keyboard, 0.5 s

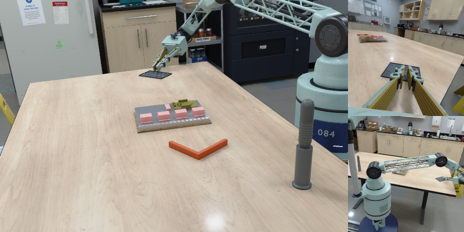R -120 513 1963, -48 35 -80, -86 0 51, 11. Base. Camera 550, -2 38 93, 100 6 0

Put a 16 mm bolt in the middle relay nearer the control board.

> f5 k1
